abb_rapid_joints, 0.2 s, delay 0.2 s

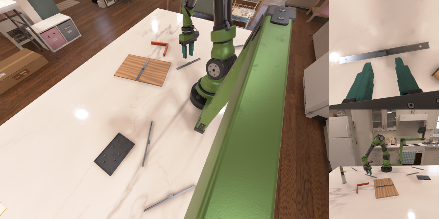R joints 25 25 -22 118 -12 63 -38, 208 -224 55, -23 13 -96, 48 88 0, 40. Camera 12 442 530, 24 -44 -87, -88 -48 0
MoveAbsJ [25.2,24.5,-21.9,118.4,-11.9,62.9,-38.3], vmax, fine, tool0;
g_MoveTo 40.0;

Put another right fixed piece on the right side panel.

MoveAbsJ [27.5,18.7,-21.8,130.3,-4.0,44.2,-37.4], vmax, fine, tool0;
